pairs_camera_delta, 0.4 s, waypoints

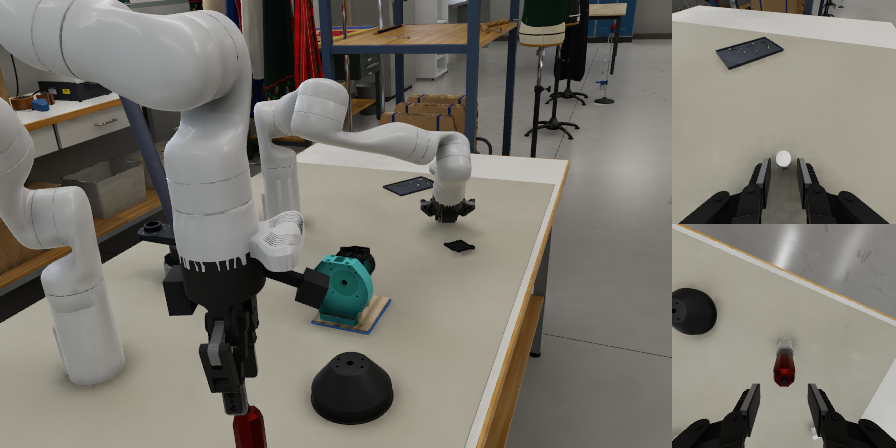R -96 152 581, 6 92 40, -5 40 -92, 50. L 281 -22 1475, 13 37 92, 99 0 -14, 28. Camera 605, -6 -92 -39

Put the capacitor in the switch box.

R: position x=+0 y=+0 z=+0 | L: position x=+0 y=+0 z=+3 rotation rx=+0.0 ry=+0.0 rz=-0.1 grip=-28
